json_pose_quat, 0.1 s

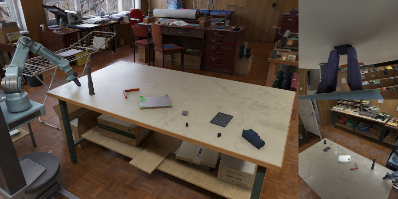R 573 -40 779, 16 -56 -81, 96 27 0, 15. Base. Camera -687 -1577 1543, 75 49 -44, 54 -84 -2
{"arm": {"position": [0.573, -0.040, 0.779], "rotation": [0.245, 0.574, 0.759, -0.185], "gripper": 0.015}, "base": [0.000, 0.000, 0.000]}

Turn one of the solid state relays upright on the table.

{"arm": {"gripper": 0.029}}
